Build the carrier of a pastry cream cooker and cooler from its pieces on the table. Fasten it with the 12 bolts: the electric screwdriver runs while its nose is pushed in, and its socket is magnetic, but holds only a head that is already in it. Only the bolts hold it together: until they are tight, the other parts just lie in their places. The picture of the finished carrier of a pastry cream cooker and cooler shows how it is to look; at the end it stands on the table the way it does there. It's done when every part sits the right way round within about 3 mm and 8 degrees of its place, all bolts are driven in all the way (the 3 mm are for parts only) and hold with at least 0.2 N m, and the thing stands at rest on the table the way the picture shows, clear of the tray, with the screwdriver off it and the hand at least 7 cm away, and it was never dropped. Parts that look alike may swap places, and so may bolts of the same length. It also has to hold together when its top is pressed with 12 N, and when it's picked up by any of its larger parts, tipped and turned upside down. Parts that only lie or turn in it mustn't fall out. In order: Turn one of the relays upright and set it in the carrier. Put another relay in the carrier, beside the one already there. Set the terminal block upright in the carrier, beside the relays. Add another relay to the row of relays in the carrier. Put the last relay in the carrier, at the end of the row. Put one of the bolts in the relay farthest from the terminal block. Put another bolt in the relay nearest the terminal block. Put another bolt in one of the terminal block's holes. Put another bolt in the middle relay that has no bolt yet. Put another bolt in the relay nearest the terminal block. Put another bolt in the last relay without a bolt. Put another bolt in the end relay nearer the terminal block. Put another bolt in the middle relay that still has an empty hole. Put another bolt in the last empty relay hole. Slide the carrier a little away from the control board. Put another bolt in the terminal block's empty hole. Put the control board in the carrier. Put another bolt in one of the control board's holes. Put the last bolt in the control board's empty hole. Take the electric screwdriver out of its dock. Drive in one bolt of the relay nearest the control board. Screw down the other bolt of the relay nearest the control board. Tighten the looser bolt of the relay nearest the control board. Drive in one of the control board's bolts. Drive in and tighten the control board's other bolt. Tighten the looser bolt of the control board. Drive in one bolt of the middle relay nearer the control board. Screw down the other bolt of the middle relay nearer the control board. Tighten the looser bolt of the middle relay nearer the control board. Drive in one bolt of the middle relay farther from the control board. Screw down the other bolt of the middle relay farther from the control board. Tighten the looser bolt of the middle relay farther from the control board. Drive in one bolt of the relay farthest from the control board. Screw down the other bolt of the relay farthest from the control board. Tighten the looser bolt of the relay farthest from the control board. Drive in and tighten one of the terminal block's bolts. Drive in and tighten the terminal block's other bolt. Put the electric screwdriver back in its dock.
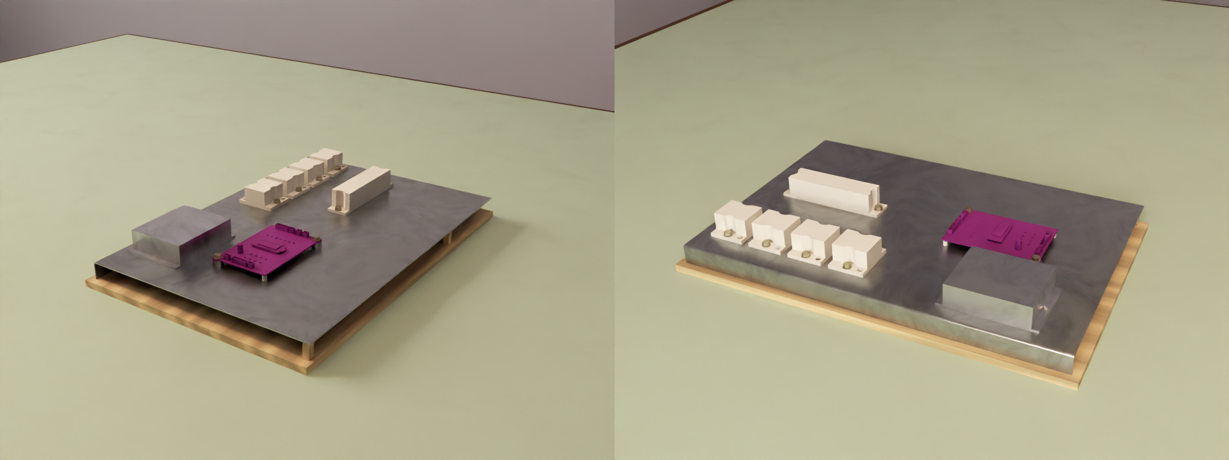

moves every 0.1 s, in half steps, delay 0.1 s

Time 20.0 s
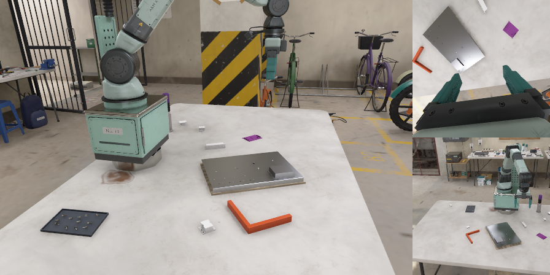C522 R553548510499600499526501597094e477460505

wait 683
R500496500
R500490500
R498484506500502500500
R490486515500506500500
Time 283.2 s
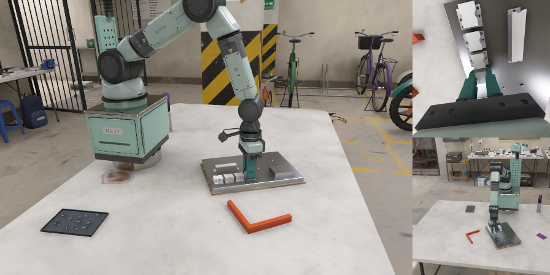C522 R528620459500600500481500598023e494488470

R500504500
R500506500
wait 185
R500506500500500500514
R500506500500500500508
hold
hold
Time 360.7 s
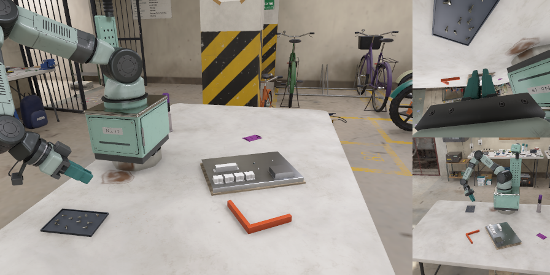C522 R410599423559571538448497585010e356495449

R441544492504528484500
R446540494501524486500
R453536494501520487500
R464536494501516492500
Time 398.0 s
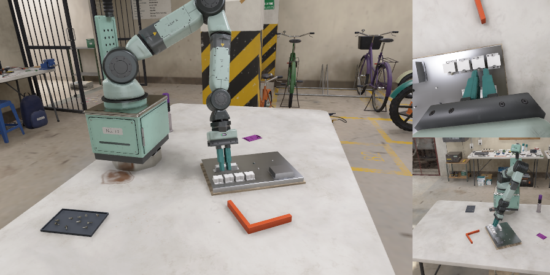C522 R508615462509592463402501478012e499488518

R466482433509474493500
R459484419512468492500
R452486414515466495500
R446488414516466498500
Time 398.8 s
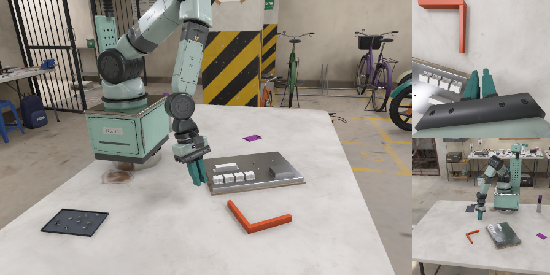C522 R486609430522597488420511441012e487478470

R404500443513476520500
R401500450513478522500e488522459
R394500454513480527500
R393502460512480529500
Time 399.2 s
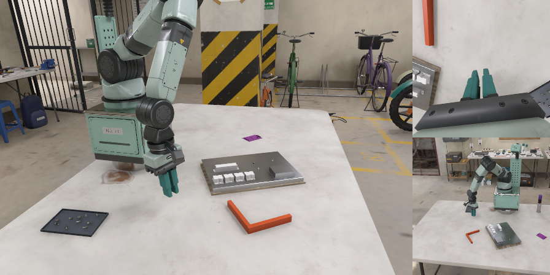C522 R466609417508600501430507429012e480480455

R400502469514478529500
R408502477514480529500
R415504481514480529500
R418506485516480530500
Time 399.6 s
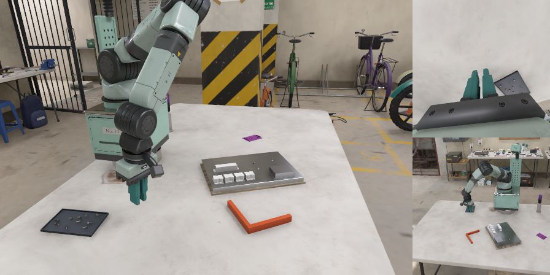C522 R445610411486598511441501420012e482489449

R420506490515480532500
R427504495515482532500
R434504500516482530500
R437506503516482530500
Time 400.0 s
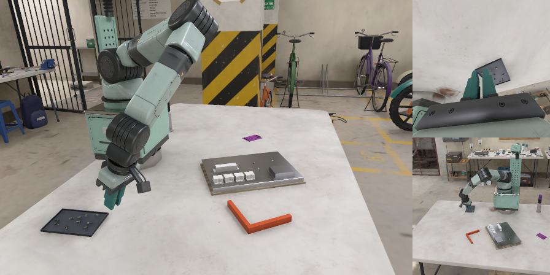C522 R427611409460589520454499411012e488505446

R436506505515482532500
R439506506513484533500
R441504507511484532500
R443504508511484532500e529588520
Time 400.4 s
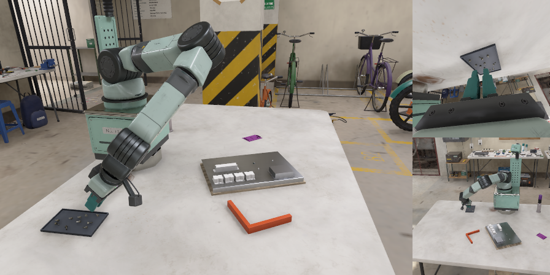C522 R415612410440577522464499407012e492516446

R448504505510486530500e526594526
R455506504509488527500
R466514504507490520500
R478520502503492514500e507562516
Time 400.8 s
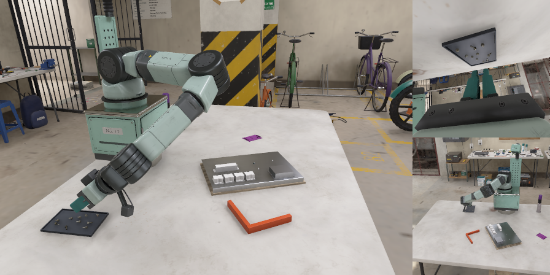C522 R404613411424561520474499403012e496533450

R487522501502496507500e505554515
R496520500
R500512500
hold
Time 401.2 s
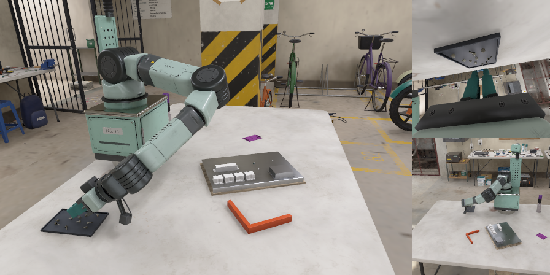C522 R402617411421558519476500403012e497544452

hold
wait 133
R500502500
R501508503
R503514503
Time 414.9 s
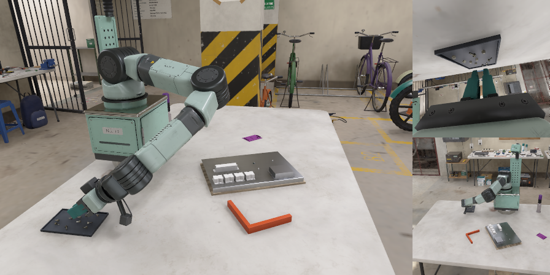C522 R402618411421558519476500403012e497544452

R503522503
R503528503
R501522503
R502516501
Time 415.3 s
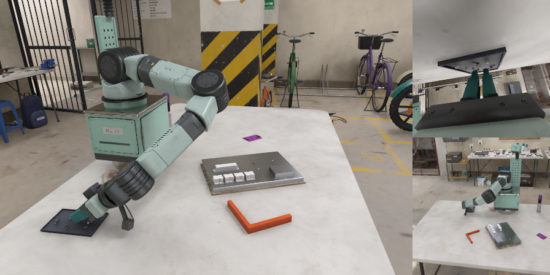C522 R403623412421558519476500403012e497547453

hold
R500502500500500500497
R500500500500500500497
R500500500500500500497
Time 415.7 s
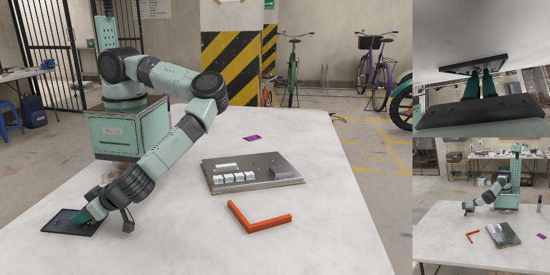C522 R403624412421558519476500403012e497548453

R500500500500500500497
hold
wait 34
R500494500
R500488500
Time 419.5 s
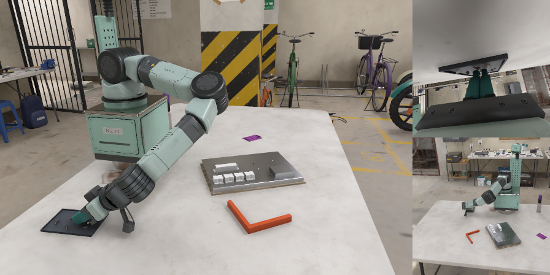C522 R403624412421558519476500403006e497548453

R504478501499502497500
R508470501500506496500
R520472499498512488500
R530482501496520483500
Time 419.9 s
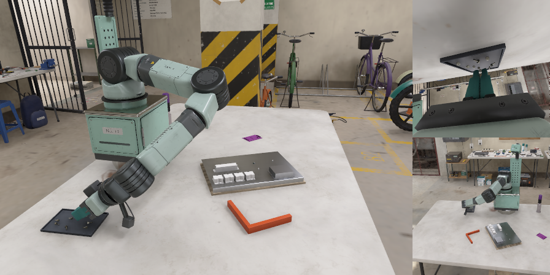C522 R404619412422559520475500403006e497544452

R539490500495526479500
R541494499494528476500
R543496500492530476500
R544496498492530476500
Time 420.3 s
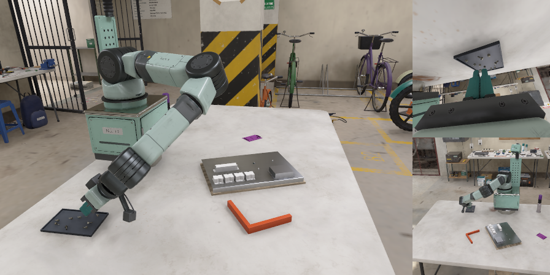C522 R411617412436571530458501409006e494533447

R545494496491530475500
R545494496490528477500
R545496496490528477500
R546496497488530476500
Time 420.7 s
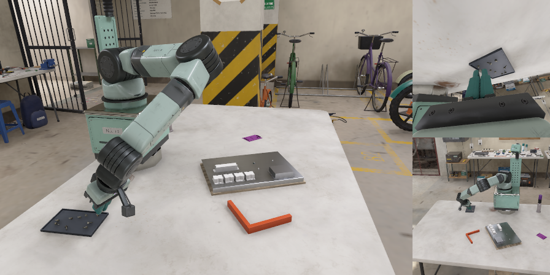C522 R421616412457582537440504420006e490522442

R547494495485530477500
R545492494485528479500
R546494497487528480500
R548494498484530481500
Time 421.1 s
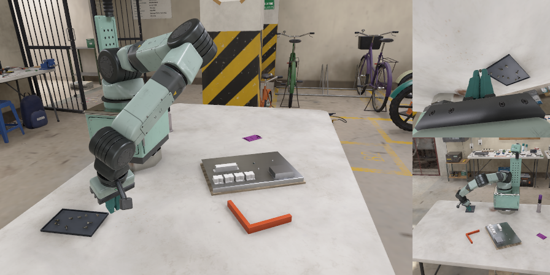C522 R430614411479591535426508434006e485512440

R548492498484530481500
R552492499483530483500
R551492501484530485500
R554490504484532485500
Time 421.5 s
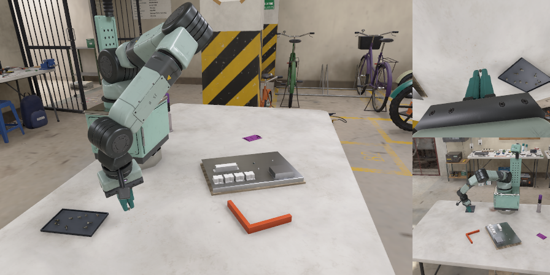C522 R441613411499597526414512450006e483504441

R554490506484532485500
R555492507484532487500
R556492509485532490500
R559490513485534490500
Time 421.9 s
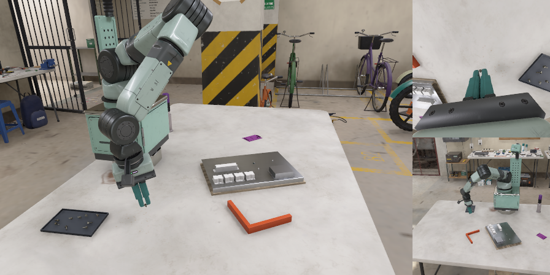C522 R453611412514598513406517470006e483496446

R556490516487534490500e519474544
R558492521488534493500
R560494523490534494500
R561494526490536494500
